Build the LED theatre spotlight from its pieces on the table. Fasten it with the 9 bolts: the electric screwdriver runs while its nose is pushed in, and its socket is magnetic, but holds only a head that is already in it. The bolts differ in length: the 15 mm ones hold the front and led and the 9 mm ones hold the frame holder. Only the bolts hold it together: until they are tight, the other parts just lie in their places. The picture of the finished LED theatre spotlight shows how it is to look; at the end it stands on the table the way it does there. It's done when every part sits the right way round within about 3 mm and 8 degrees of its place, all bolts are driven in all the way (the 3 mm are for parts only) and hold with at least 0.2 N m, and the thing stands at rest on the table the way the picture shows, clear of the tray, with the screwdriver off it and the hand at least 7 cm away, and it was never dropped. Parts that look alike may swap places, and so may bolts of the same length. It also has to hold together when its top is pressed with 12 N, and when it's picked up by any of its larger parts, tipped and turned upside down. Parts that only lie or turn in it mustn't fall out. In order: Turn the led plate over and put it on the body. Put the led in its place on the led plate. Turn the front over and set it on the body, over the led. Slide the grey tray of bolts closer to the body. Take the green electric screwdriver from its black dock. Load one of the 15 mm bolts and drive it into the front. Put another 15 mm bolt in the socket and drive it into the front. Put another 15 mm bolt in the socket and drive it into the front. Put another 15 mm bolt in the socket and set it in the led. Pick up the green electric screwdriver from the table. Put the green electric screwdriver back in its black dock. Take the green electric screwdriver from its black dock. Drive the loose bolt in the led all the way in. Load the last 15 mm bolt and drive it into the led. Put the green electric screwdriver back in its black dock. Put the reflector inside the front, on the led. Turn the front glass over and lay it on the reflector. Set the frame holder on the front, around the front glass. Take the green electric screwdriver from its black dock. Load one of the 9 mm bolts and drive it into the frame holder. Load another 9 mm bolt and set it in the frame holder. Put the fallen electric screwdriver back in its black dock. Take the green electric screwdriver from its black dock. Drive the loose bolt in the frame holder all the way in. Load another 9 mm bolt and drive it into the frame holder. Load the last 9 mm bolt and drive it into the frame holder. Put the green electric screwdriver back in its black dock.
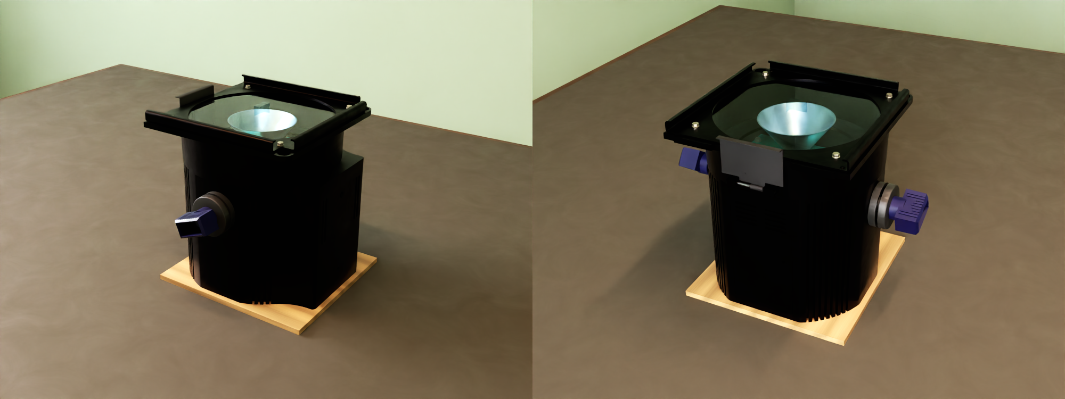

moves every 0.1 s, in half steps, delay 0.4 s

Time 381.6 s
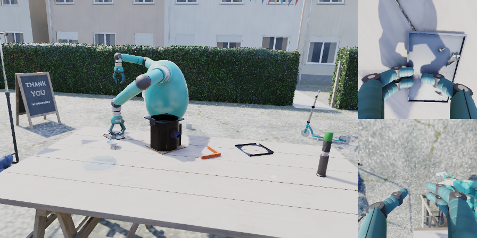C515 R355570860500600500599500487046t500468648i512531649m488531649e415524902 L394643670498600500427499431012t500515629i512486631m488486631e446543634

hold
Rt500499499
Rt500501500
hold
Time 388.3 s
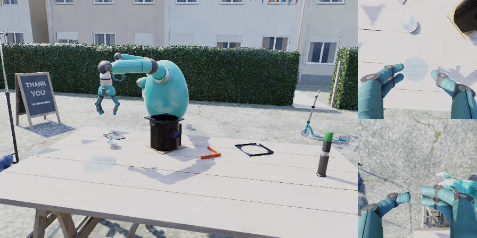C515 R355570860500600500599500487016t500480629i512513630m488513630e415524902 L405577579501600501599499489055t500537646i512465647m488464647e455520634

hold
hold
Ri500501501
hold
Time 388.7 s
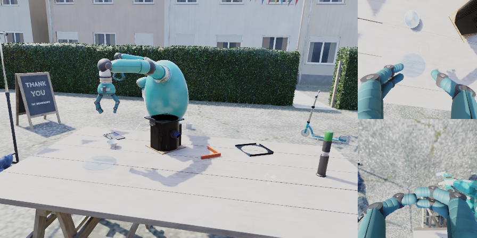C515 R355570860500600500599500487000t500490625i512506627m488505627e415524902 L406575576502600500600498497055t500537646i512464647m488464647e452521634

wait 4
B498502502
B496506506
B493509509
B490512512
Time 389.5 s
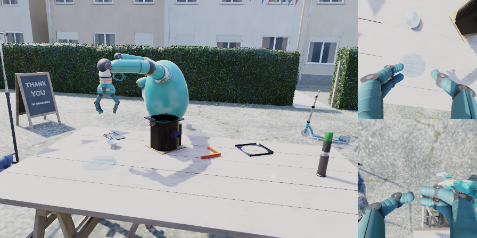C515 R355570860500600500599500487010t500486629i512513631m488512630e415524902 L406575576501600500600499497055t500537646i512464647m488464647e452521634

B487515516
B484517519
B482520522
B480523524
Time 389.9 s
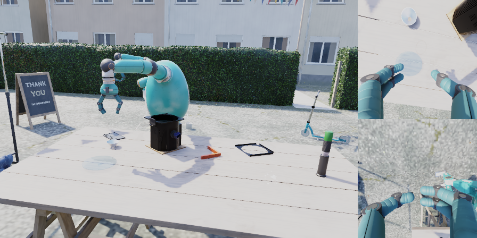C515 R356570855500600500599500489010t500486629i512513631m488512630e415524900 L412575572502600500600498499055t500537646i512464647m488464647e456521632

B478525527
B476527529
B474529532
B472531533
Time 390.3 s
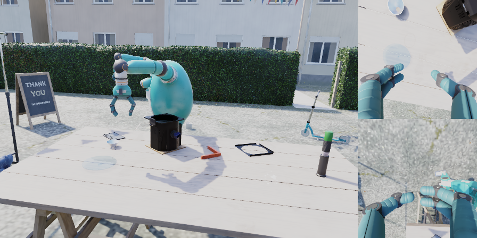C515 R358570844500600500600500494010t500486629i512513631m488512630e415524890 L429575564501600500600498504055t500537646i512464647m488464647e471521625

B470533536
B469534537
B468535538
B467536540
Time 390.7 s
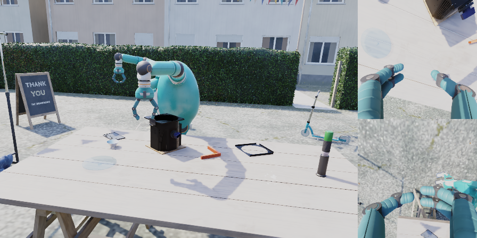C515 R365570821500600500600500504010t500486629i512513631m488512630e417524875 L464575550501600501599499514055t500537646i512464647m488464647e496521616

B466537541
B466538541
B465538541
B465538541
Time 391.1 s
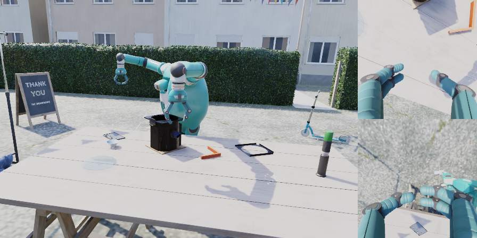C515 R376570796500600500599500515010t500486629i512513631m488512630e421524856 L505576538501600501597499525055t500537646i512464647m488464647e528521607

B465538541
B466537541
B467536540
B468536539
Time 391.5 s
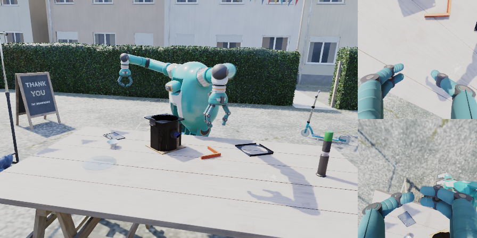C515 R391570770500600500596500528010t500486629i512513631m488512630e428524836 L551576530501600501593499537055t500537646i512464647m488464647e565521602

B469535538
B470533536
B471531534
B473530532
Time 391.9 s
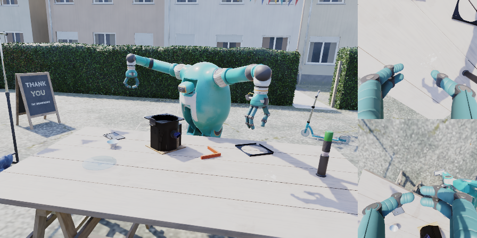C515 R408570747500600500592500539010t500486629i512513631m488512630e437524816 L597576529501600501588499548055t500537646i512464647m488464647e603521602

L499498502 B475528530
B477526528
B479523526
B482521523
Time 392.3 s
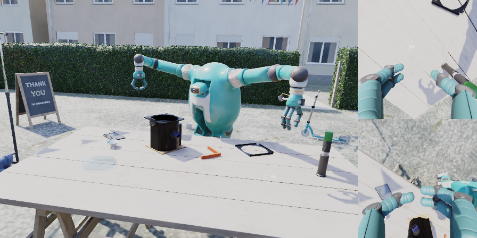C515 R426570728500600500587500549010t500486629i512513631m488512630e447524800 L638576532501600501582499557055t500537646i512464647m488464647e636521606

B485518519
B487515516
B489512513
B492510510
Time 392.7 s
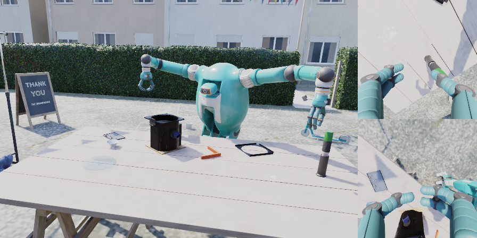C515 R441570716500600500583500556010t500486629i512513631m488512630e456524789 L668576538501600501577499564055t500537646i512464647m488464647e661521611

B495507507
hold
hold
hold
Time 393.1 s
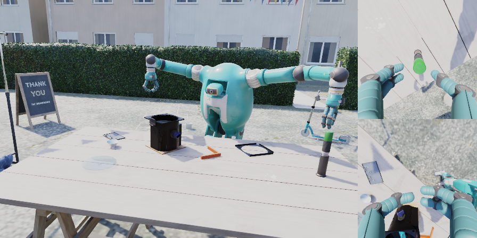C515 R450570709500600500580500560010t500486629i512513631m488512630e462524782 L685576542501600501574499567055t500537646i512464647m488464647e676521615

hold
hold
hold
hold
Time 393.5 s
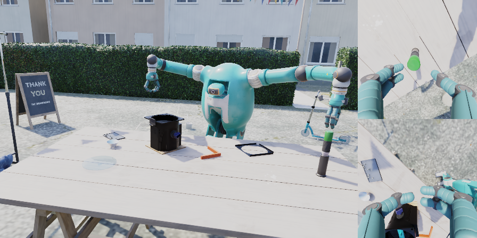C515 R451570708500600500580500561010t500486629i512513631m488512630e464524780 L687575542501600501573499568055t500537646i512464647m488464647e679521616

hold
hold
hold
hold
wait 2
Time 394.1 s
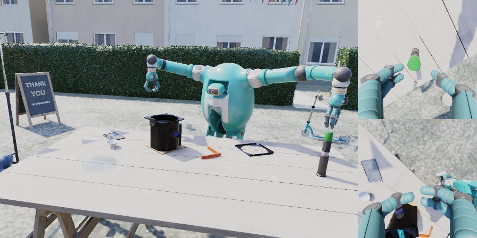C515 R451570708500600500580500561010t500486629i512513631m488512630e464524780 L688575542501600501573499568055t500537646i512464647m488464647e679521616

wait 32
L498502499
L492516497
L486528495499500502500
L490522498
hold
hold
hold
hold
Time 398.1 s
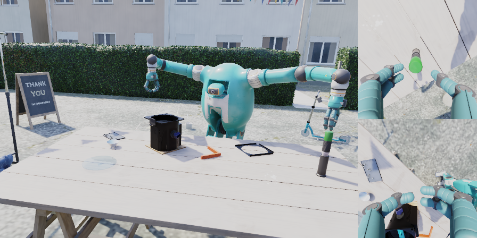C515 R451570708500600500580500561010t500486629i512513631m488512630e464524780 L686579542500600501573499568055t500537646i512464647m488464647e679522616

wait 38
L501506498
L501514498
L500522500
L500528500
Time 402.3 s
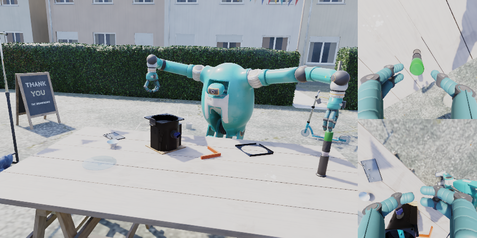C515 R451570708500600500580500561010t500486629i512513631m488512630e464524780 L686579542500600501573499568055t500537646i512464647m488464647e679522616

L500532500
L500536500
L500544500
L499552502
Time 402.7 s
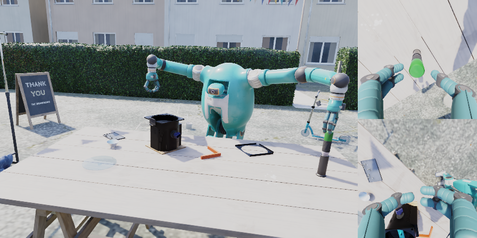C515 R451570708500600500580500561010t500486629i512513631m488512630e464524780 L686583542500600501573499568055t500537646i512464647m488464647e679523616

L499556502
L499556502
L500548500
L500536497
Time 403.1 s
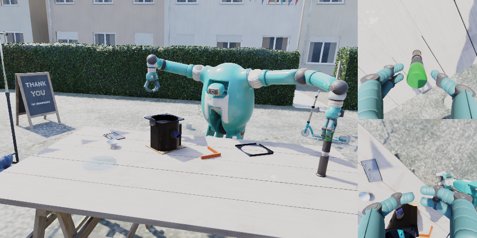C515 R451570708500600500580500561010t500486629i512513631m488512630e464524780 L686592542500600501573499568055t500537646i512464647m488464647e680526616

L501520498500500500500
hold
hold
hold
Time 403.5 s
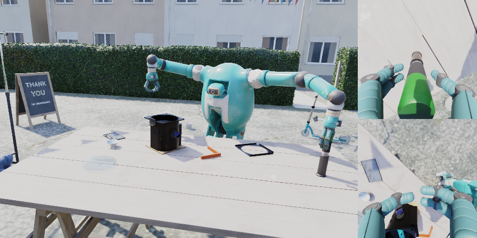C515 R451570708500600500580500561010t500486629i512513631m488512630e464524780 L685603542500600501573499568055t500537646i512464647m488464647e680530615

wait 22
L500502500
L500508500
L501512498
L501512498
L501510498
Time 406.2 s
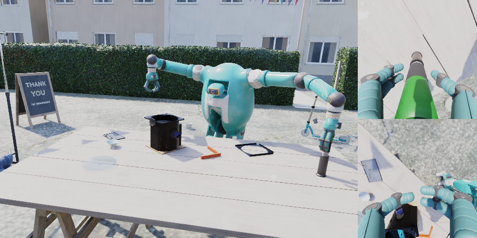C515 R451570708500600500580500561010t500486629i512513631m488512630e464524780 L686605542500600501573499568055t500537646i512464647m488464647e679532614

hold
hold
Lt500496500i500503500m500504500
Lt500495500i500505500m500505500
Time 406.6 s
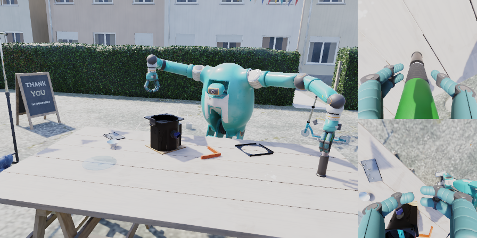C515 R451570708500600500580500561010t500486629i512513631m488512630e464524780 L686607542500600501573499568055t500537646i512464647m488464647e679533614

Lt500495500i500505500m500505500
Lt500495500i500505500m500505500
Lt500497499i500502499m500503499
Lt500490498i500507499m500507499
Lt500485496i500511498m500511498
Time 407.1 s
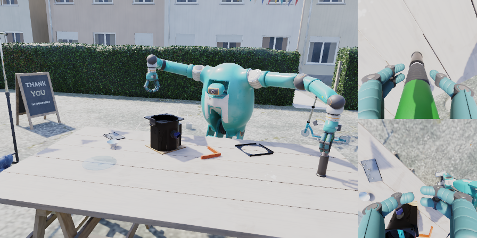C515 R451570708500600500580500561010t500486629i512513631m488512630e464524780 L686607541500600501573499568048t500533646i512467647m488467647e678534614

Lt500481494i500515496m500515496
Lt500481493i500516496m500516496
L498500499t500480492i500517495m500516495
hold
Lt500480492
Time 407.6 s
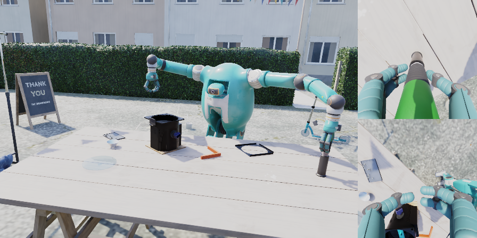C515 R451570708500600500580500561010t500486629i512513631m488512630e464524780 L686607541500600501573499568031t500524644i512475646m488475646e678534614

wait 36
Li500516495
Lm500514496
hold
hold
hold
Lt500479492
hold
hold
Lm500515495
L498498499
L498484499
L498466499
L500442500t500480492i500517494
L500424503
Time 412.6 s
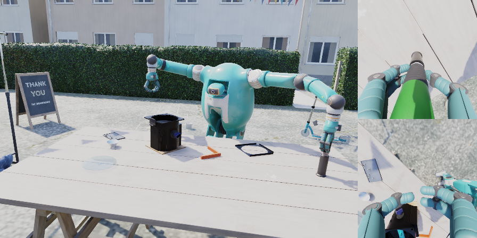C515 R451570708500600500580500561010t500486629i512513631m488512630e464524780 L686607541500600501573499568026t500521644i512477646m488478646e678534614

L499418502
L501420498
L501422498
L498424503500502500500
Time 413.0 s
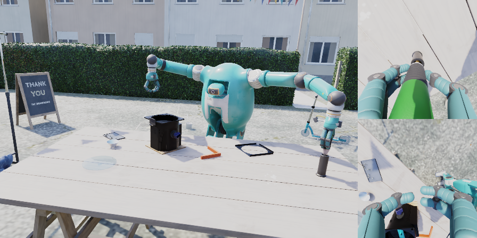C515 R451570708500600500580500561010t500486629i512513631m488512630e464524780 L685601541500600501573499568026t500521644i512477646m488478646e679530614

L474438516502522501500
L447456531503546502500
L425472541504566505500
L412480549505576506500
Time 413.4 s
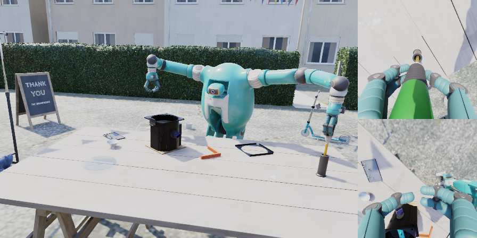C515 R451570708500600500580500561010t500486629i512513631m488512630e464524780 L686584541500600501573499568026t500521644i512477646m488478646e679524615

L409484554504580508500
L409484554504580508500
L409482554503580509500
L406482554505582511500
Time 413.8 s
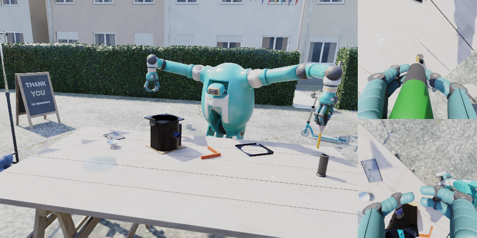C515 R451570708500600500580500561010t500486629i512513631m488512630e464524780 L676574547499600503590500543026t500521644i512477646m488478646e683518620

L407482552504580512500
L405484553502580514500
L406480554501580513500
L406478554501580513500
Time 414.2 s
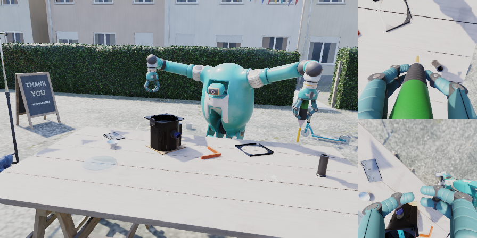C515 R451570708500600500580500561010t500486629i512513631m488512630e464524780 L655570558497600507599504483026t500521644i512477646m488478646e686513624

L407478552500578514500
L409480554500578514500e476506478
L408480555500580514500
L408482555500580517500
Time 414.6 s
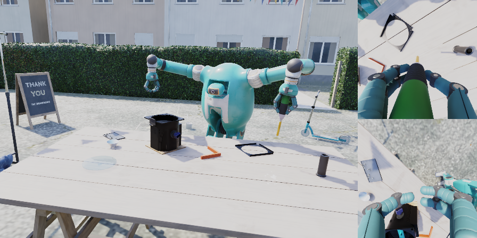C515 R451570708500600500580500561010t500486629i512513631m488512630e464524780 L635567570494599511570512430026t500521644i512477646m488478646e685513623

L407478552499578519500
L407482552497578518500
L407480552497578518500
L410476552496578519500
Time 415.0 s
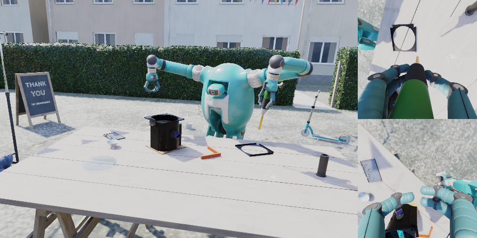C515 R451571708500600501579499561010t500486629i512513631m488512630e463524780 L615563582492599515517516403026t500521644i512477646m488478646e679516618

L409478551495578521500
L406484551495578521500e423516471
L406486551495578521500
L406484551494576523500
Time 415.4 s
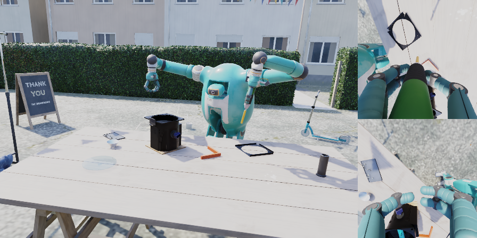C515 R451570708500600500580500561010t500486629i512513631m488512630e463524780 L594559594489598519457512411026t500521644i512477646m488478646e668520609

L407488552496576524500
L407476552494576525500
L407476552492576526500
L407480557492576526500
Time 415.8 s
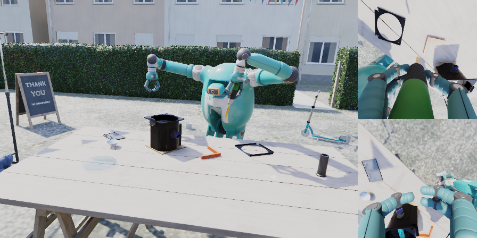C515 R451569708499600500580501561010t500486629i512513631m488512630e464523781 L574554606486596522413498451026t500521644i512477646m488478646e652523603

L407482557492576526500
L407482557491576528500
L408482555489574529500
L408480555489574529500
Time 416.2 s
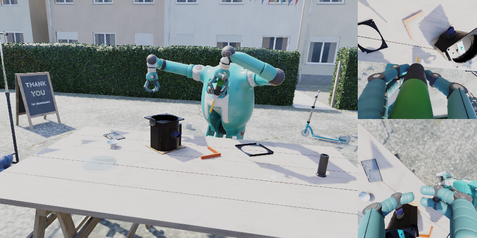C515 R451570708500600500580500561010t500486629i512513631m488512630e464524780 L553551617483595527402481507026t500521644i512477646m488478646e631527600

L408480555489574529500
L413480551489570529500
L434486539493554524500
L456492525495536518500
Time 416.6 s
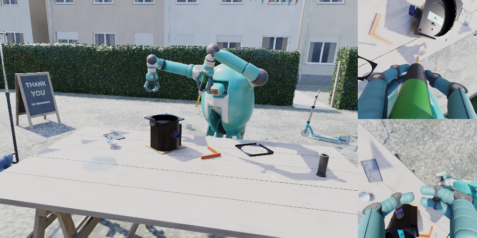C515 R451570708500600500580500561010t500486629i512513631m488512630e464524780 L533548630481593531427466559026t500521644i512477646m488478646e609528603

L479496512496518509500
L495496504498506503500
hold
L501498498
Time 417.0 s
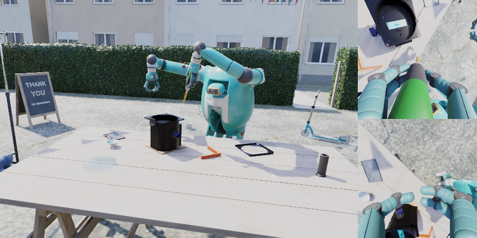C515 R451570708500600500580500561010t500486629i512513631m488512630e464524780 L515544641479591535472461588026t500521644i512477646m488478646e592527610

hold
hold
hold
hold
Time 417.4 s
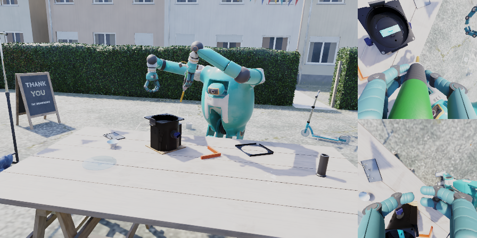C515 R451570708500600500580500561010t500486629i512513631m488512630e464524780 L512544642478591535482461590026t500521644i512477646m488478646e589526612

hold
B503498500
B508492500
B516486500
B523479500
B529474499
B534470499
B537467500
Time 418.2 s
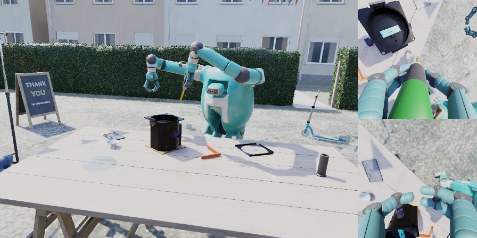C515 R450569707500600500580500561010t500486629i512513631m488512630e462524780 L511543642478591535482461590026t500521644i512477646m488478646e588526611

B538466500
B538466499
B536468499
B532471500
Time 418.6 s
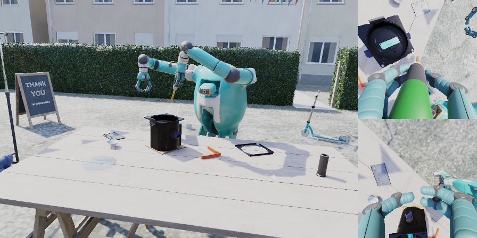C515 R433570705500600500580500560010t500486629i512513631m488512630e446524778 L494544640478591535482461590026t500521644i512477646m488478646e571526609

B527476500
Li500518494 B521481500
B514487500
B507494500
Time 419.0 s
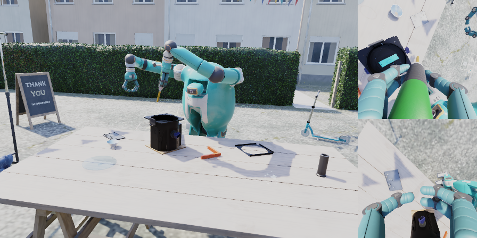C515 R411570702500600500580500560010t500486629i512513631m488512630e424524775 L472544636478591535482461590026t500521644i512477646m488478646e549526605

hold
hold
hold
hold
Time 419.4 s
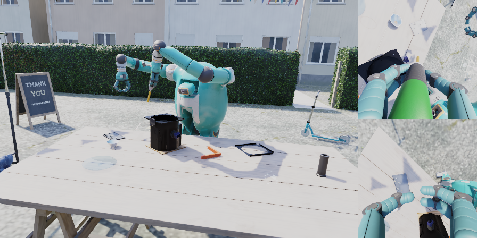C515 R398570700500600500580500560010t500486629i512513631m488512630e411524773 L458544634479591535482461590026t500521644i512477646m488478646e536526604

hold
hold
hold
hold
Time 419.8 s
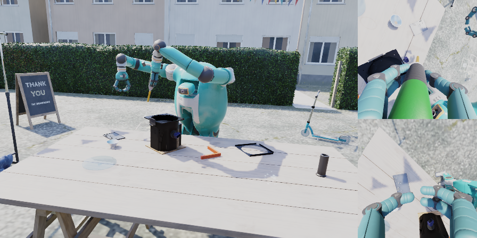C515 R398570700500600500580500560010t500486629i512513631m488512630e411524773 L459544634478591535482461590026t500521644i512477646m488478646e536526603

hold
hold
hold
hold
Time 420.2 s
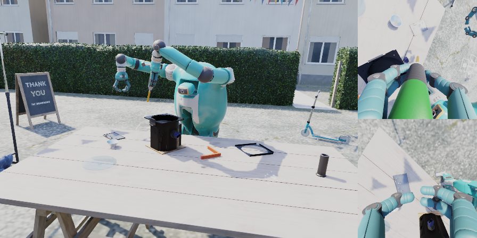C515 R398570700500600500580500560010t500486629i512513631m488512630e411524773 L459544634478591535482461590026t500521644i512477646m488478646e536526603

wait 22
Lt500481493
hold
hold
Lt500481492
hold
hold
hold
